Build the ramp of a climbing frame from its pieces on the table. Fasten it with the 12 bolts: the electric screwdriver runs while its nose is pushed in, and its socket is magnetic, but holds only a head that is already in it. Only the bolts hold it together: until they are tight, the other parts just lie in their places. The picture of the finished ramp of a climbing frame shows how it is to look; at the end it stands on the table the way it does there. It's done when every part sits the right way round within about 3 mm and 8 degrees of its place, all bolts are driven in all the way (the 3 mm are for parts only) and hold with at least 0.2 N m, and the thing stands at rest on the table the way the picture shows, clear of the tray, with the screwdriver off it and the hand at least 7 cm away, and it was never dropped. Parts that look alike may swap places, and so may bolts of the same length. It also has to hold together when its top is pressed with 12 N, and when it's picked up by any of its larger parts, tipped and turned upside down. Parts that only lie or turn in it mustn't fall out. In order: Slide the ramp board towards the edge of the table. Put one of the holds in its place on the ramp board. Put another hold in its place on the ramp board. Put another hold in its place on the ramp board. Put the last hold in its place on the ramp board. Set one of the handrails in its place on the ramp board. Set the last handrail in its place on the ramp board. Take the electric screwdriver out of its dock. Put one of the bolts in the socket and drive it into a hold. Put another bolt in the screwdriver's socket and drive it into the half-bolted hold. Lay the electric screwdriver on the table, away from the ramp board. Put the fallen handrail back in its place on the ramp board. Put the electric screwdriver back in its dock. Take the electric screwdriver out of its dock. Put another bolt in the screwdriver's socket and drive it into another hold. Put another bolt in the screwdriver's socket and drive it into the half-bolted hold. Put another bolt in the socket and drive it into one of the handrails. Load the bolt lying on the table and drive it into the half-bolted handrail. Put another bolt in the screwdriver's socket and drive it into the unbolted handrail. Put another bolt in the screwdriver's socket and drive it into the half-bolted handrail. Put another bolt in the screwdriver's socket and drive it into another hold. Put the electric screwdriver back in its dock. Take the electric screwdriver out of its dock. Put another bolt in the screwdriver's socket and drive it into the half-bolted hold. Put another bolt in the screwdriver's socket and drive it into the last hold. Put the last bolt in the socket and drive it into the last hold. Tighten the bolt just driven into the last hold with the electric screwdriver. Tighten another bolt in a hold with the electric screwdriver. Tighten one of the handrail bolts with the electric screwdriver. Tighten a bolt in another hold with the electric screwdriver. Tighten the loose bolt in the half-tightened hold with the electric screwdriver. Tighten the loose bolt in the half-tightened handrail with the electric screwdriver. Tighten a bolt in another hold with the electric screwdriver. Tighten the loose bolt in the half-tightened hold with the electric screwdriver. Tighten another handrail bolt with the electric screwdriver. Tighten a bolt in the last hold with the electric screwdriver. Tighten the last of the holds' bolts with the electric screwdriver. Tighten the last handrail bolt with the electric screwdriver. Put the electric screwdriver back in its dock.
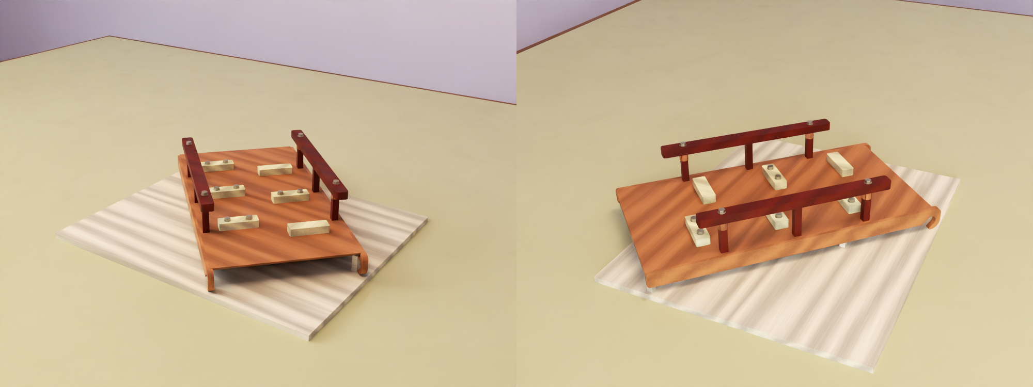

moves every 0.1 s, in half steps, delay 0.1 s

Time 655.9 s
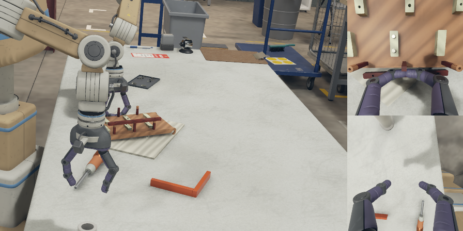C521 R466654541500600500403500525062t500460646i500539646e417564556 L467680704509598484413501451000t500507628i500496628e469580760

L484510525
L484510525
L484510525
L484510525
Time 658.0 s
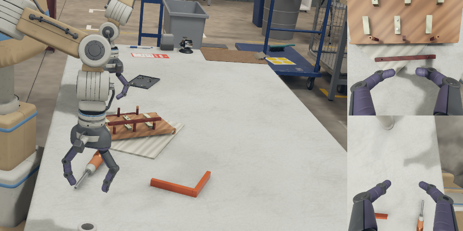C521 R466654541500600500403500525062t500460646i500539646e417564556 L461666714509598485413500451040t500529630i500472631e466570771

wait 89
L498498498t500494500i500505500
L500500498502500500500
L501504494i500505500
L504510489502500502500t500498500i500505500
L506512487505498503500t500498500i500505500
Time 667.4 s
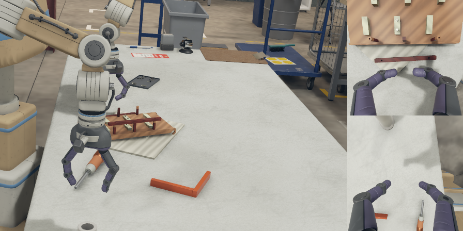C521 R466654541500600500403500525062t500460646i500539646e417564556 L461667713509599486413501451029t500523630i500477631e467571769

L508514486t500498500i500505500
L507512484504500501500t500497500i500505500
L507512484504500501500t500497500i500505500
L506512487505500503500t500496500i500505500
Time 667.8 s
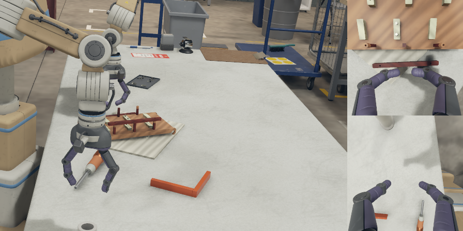C521 R466654541500600500403500525062t500460646i500539646e417564556 L463671710507599489413501451021t500520630i500483631e469572763

L506514487t500496500i500505500
L506514487502498502500t500496500i500505500
L506514489502498502500t500496500i500505500
L504514491502500502500t500496500i500505500
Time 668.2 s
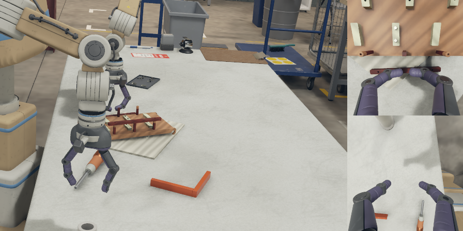C521 R466654541500600500403500525062t500460646i500539646e417564556 L465674707506599491413500450011t500516630i500488631e470574758

L501516496t500496500i500505500
L500518500t500496500i500505500
L498518502t500496500
L499518504t500495500
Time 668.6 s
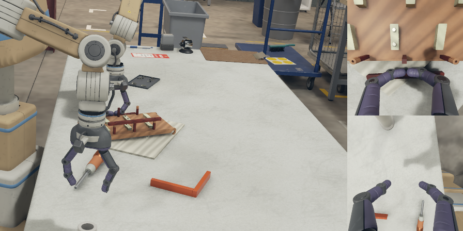C521 R466654541500600500403500525062t500460646i500539646e417564556 L465677706505600492413500450001t500511631i500494631e470577755

L497516505t500495499
L495510507t500499498i500503498
L492504512t500497497i500507496
L491500516t500494495i500512492
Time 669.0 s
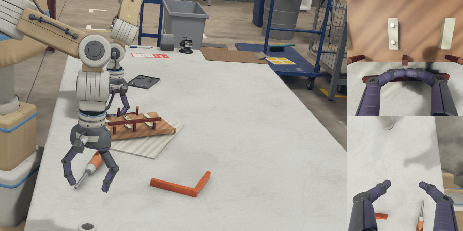C521 R466654541500600500403500525062t500460646i500539646e417564556 L465681707505600492413500450000t500508630i500495631e470579756

L491500516t500491494i500514490
L491500516i500514491
L489498516
L488498514i500513492
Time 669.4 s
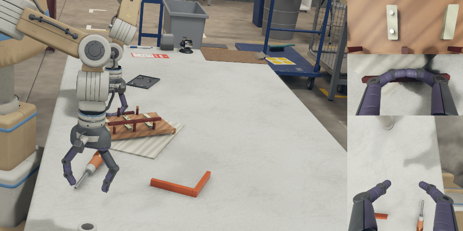C521 R466654541500600500403500525062t500460646i500539646e417564556 L463681710505600492413500450000t500507629i500497630e469579758

L492498512t500492495
L495490507t500493496i500511493
L497478505t500498498i500504496
L498466502500494500500t500507500i500491500
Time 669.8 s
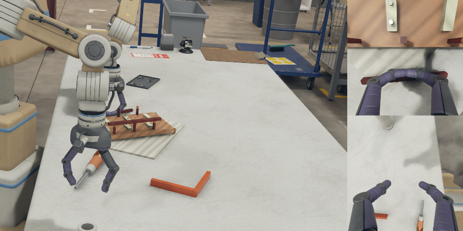C521 R466654541500600500403500525062t500460646i500539646e417564556 L462681712505600492413500450000t500507629i500497630e469579761

L497460505500484502500t500515501i500482501
L497462505501464504500
L495470505501438506500
L495476507501418508500
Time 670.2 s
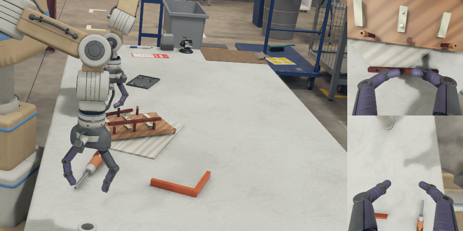C521 R466654541500600500403500525062t500460646i500539646e417564556 L462673712504600493424499436024t500521630i500481631e469575762

L493478507503406507500i500498500e503490493
L491480508503404507500
L493480505503404506500
L493480507503404506500
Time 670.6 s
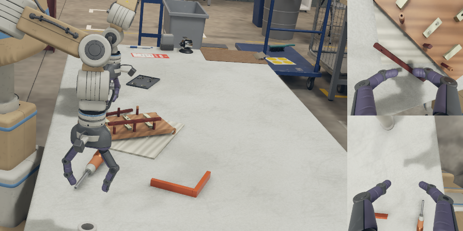C521 R466654541500600500403500525062t500460646i500539646e417563556 L461669713503600496471497404028t500523630i500478631e469573762

L495478507503404506500e505488493
L495480507503414504500
L495484505505438503500
L496488503502462502500
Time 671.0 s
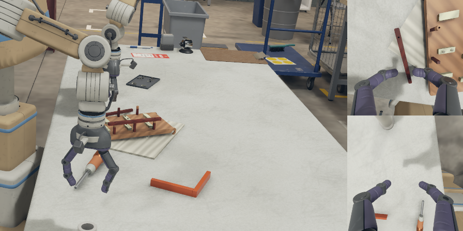C521 R466654541500600500403500525062t500460646i500539646e417564556 L460665715501600499540499408028t500523630i500478631e470572761

hold
L498498502500496500500
hold
hold
hold
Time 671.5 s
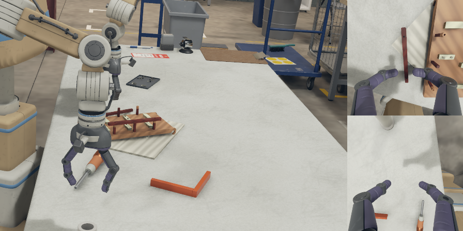C521 R466654541500600500403500525062t500460646i500539646e417564556 L460665715500600500550500413028t500523630i500478631e470571761

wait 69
Lt500497500i500503500
L498500500t500497499i500503499
L498504502502500498500t500494498i500508497
L498518502501498496500t500492496i500512494
L498536500503498495500
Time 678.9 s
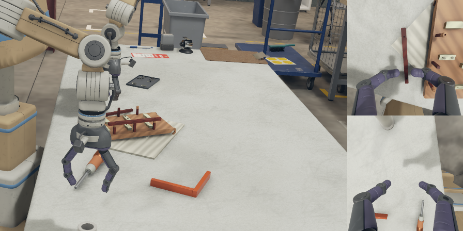C521 R466654541500600500403500525062t500460646i500539646e417564556 L460666715501600501550500413018t500518629i500483629e470571761

L498546500503498493500t500503502i500495503
L498546502503500493500
L496540503503500495500i500492504
L498532502
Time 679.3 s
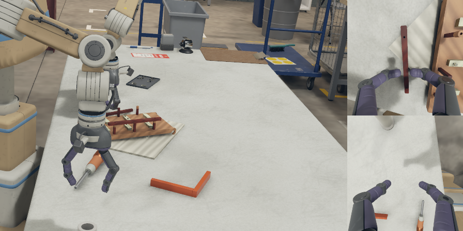C521 R466654541500600500403500525062t500460646i500539646e417564556 L460675715504600503551501414019t500518630i500483630e470578758

L498524500
L498520500
L496514501
L498508500
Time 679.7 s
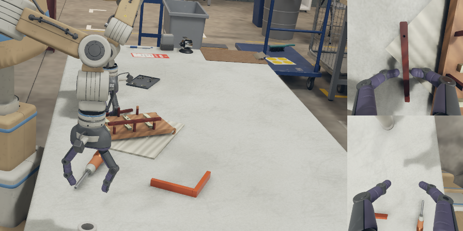C521 R466654541500600500403500525062t500460646i500539646e417564556 L460681715505600504551501414022t500519630i500481630e469582756

hold
hold
Lt500501501
hold
hold
Lt500502502
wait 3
Lt500501501
L496500501t500498500i500504499
Lt500496499i500507497
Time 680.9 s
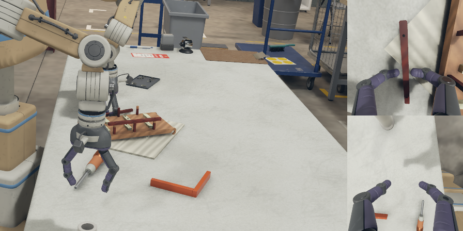C521 R466654541500600500403500525062t500460646i500539646e417564556 L460681715505600504551501414021t500519629i500481630e469583756

Lt500496499i500508497
Lt500496499
Lt500497499i500504499
Lt500497499i500503499
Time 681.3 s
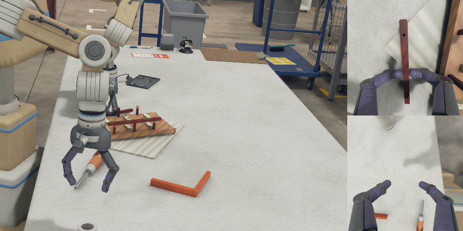C521 R466654541500600500403500525062t500460646i500539646e417564556 L460681715505600504551501414011t500515628i500488628e469583756

Lt500497499i500504499
Lt500496500
L498500500i500505499
Lt500496499
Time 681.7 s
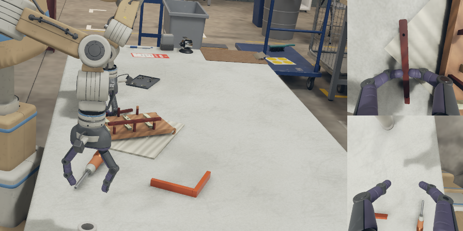C521 R466654541500600500403500525062t500460646i500539646e417564556 L460681715505600504551501414008t500514628i500489628e469583756

Li500506498
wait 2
L498500502
L498498502
L498494502
L498492502
L500486500t500496498i500507497
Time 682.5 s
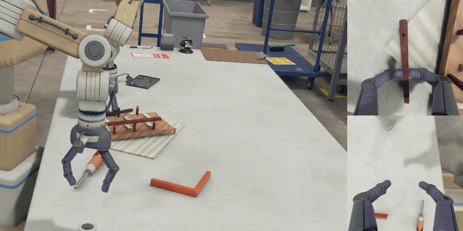C521 R466654541500600500403500525062t500460646i500539646e417564556 L460681715505600504551501414008t500513629i500489629e469583756

L500470500
L500454500498500500500
L498436500496500503500t500495498
L500424500497498505500e507442513
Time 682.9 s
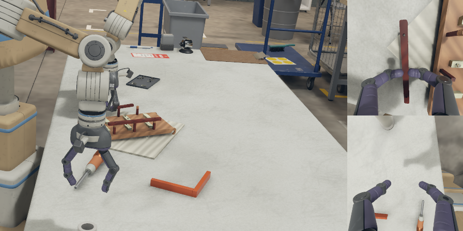C521 R466654541500600500403500525062t500460646i500539646e417564556 L460675715505600503551500414008t500513629i500489629e470579757

L500420500497500507500e505426507
L498428502499500506500
L498444502499500504500
L496468503
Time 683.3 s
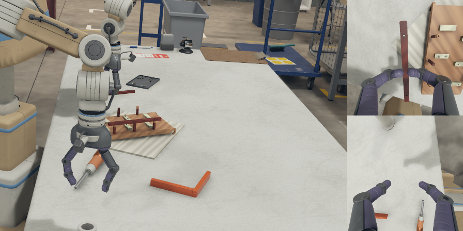C521 R466654541500600500403500525062t500460646i500539646e417564556 L460659715502600501551500414007t500513630i500489629e470567760

L498486500
L498496500500500502500
hold
hold
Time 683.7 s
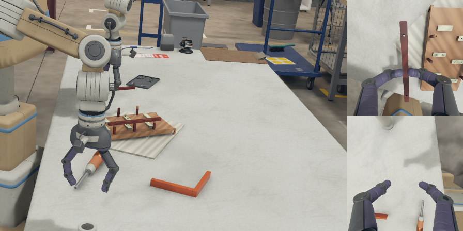C521 R466654541500600500403500525062t500460646i500539646e417564556 L460657715500600501551500414007t500513630i500489629e470564761

hold
hold
hold
hold
hold
hold
hold
hold
hold
hold
hold
hold
hold
hold
hold
hold
hold
hold
hold
hold
hold
hold
hold
hold
hold
hold
hold
hold
hold
Li500507496
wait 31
L500498498
L502498491
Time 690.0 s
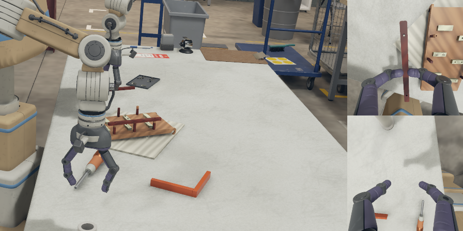C521 R466654541500600500403500525062t500460646i500539646e417564556 L460657715500600501551501414007t500513630i500489629e470564761

L508502480500502498500
L518504464500504498500e511498459
L528508446502506498500
L533512439502506498500
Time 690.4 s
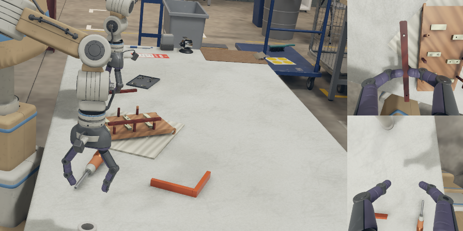C521 R466654541500600500403500525062t500460646i500539646e417564556 L463658709501600501549500413007t500513630i500489629e471564756

L527514448502506498500
L520516464499504496500
L510516480
L503512493
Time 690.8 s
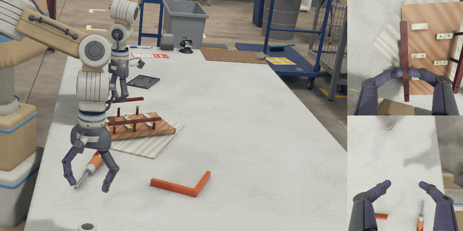C521 R466654541500600500403500525062t500460646i500539646e416564556 L469662699502600502546501411007t500513630i500489629e473566745

L500508500
hold
hold
hold
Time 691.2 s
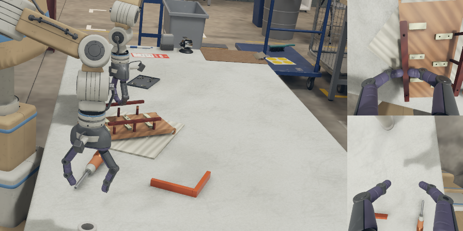C521 R466654541500600500403500525062t500460646i500539646e416564556 L469664698503600501546500411007t500513630i500489629e473567744

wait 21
L498500502
L498502502
L498504502
L498508500
L498510500
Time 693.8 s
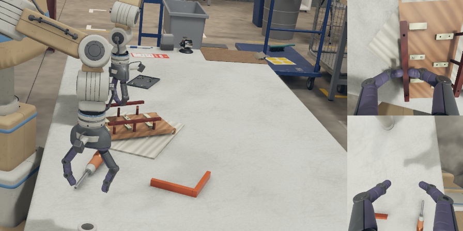C521 R466654541500600500403500525062t500460646i500539646e416564556 L469664698503600501546500411007t500513630i500489629e473568744

L498508500
hold
hold
hold
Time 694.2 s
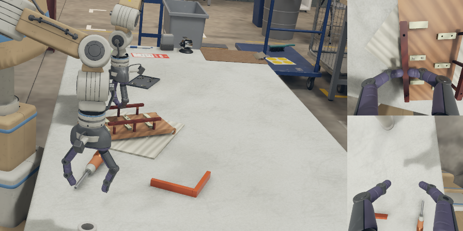C521 R466654541500600500403500525062t500460646i500539646e416564556 L469666698503600502546500411007t500513630i500489629e473569743

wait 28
Lt500497499i500505498
Lt500499500i500501500
Lt500502500i500498500
Lt500504500i500496500
hold
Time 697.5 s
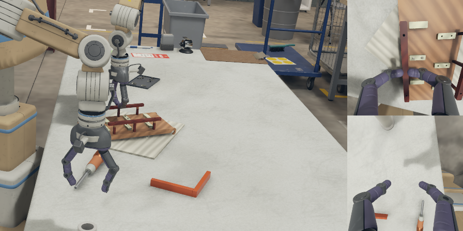C521 R466654541500600500403500525062t500460646i500539646e416564556 L469666698503600501546500411007t500513630i500489630e473569743

hold
Lt500503500i500496501
Li500496501
hold
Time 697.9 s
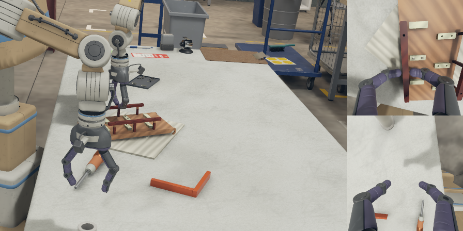C521 R466654541500600500403500525062t500460646i500539646e416564556 L469666698503600501546500411017t500518630i500484630e473569743

hold
Lt500503500i500497500
Li500497500
hold
hold
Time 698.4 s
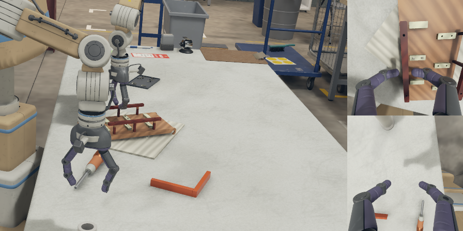C521 R466654541500600500403500525062t500460646i500539646e416564556 L469666698503600501546500411025t500521630i500480631e473569743

L498496502t500501500i500499500
L498492502i500499500
L498486502t500502500i500498500
L498476502
L499470504
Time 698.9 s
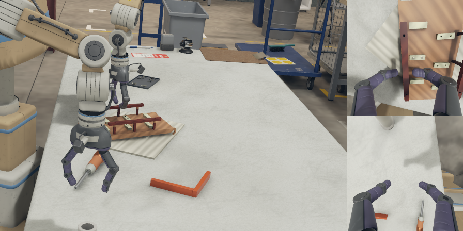C521 R466654541500600500403500525062t500460646i500539646e416564556 L469665698503600501546500411027t500522630i500478631e473569743

L499468504
L498470502
L498476502
L498484502
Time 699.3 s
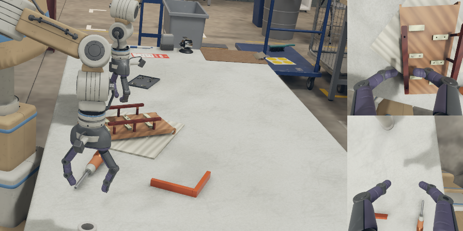C521 R466654541500600500403500525062t500460646i500539646e416564556 L469659699503600501546500411030t500523630i500477631e473565745

hold
hold
hold
hold
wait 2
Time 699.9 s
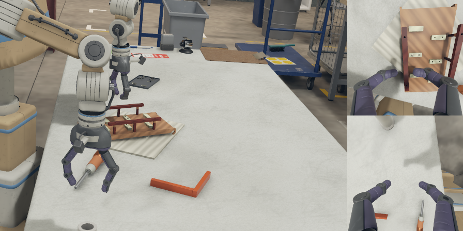C521 R466654541500600500403500525062t500460646i500539646e416564556 L469658699503600501546500411030t500523630i500477631e473564745

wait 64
R497496505 L499496504
R496496509 L501496506
R495498525 L507492515
R494500542 L515488528
R492502565 L527480546498500502500
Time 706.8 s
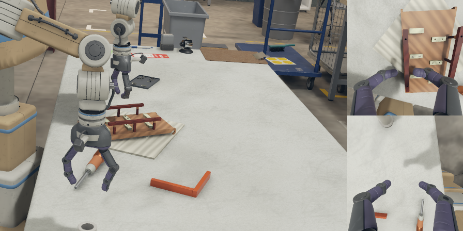C521 R466654542500600500403500525062t500460646i500539646e416564555 L470657700503600501546500411030t500523630i500477631e473563746

R491504581 L538474560
R492506595 L545472567
R492506599 L543474565500500502500e485478552
R493504601500498500500 L537478556
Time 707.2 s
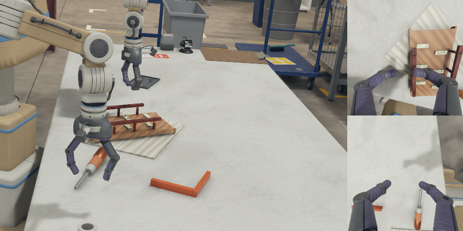C521 R465656558500600499403500525062t500460646i500539646e415564554 L478653710502600501546500411030t500523630i500477631e471560758

R493502601 L528482541500500502500
R493504601e529496535 L517490523
R493504601 L506494511e499498504
R492504597
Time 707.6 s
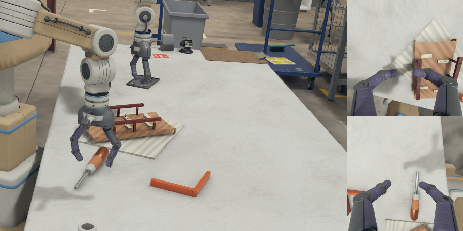C521 R464657581500600499403500524062t500460646i500539646e419565559 L484650719500600501546501411030t500523630i500477631e468558765

R496502598 L500494500
R492510599502498502500
R494506597
R492504595
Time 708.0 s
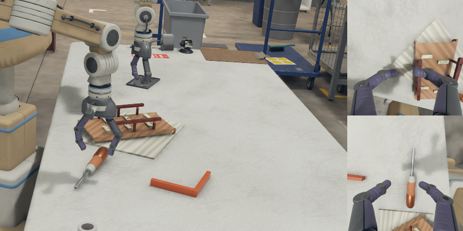C521 R463659599500600499403500524062t500460646i500539646e426565569 L485650720500600501546501411030t500523630i500477631e468557765

R492504589e528498564
R492502575 Le502500498
R494502556
R498498533
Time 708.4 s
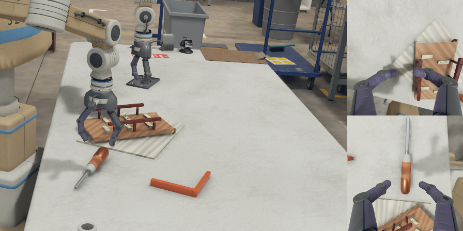C521 R462660617499600499403499524062t500460646i500539646e432566581 L485650720500600501546501411030t500523630i500477631e468558765

R495502515
R497496505
hold
hold
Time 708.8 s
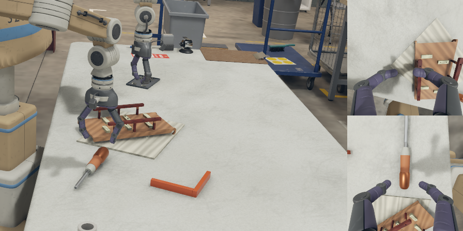C521 R462660622499600500403500524062t500460646i500539646e433566585 L485650720500600501546501411030t500523630i500477631e468557765

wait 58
R498500498t500501500i500499500
R498504498t500505500i500493500
R496514501t500510499i500486498
R496530501t500515498i500479496
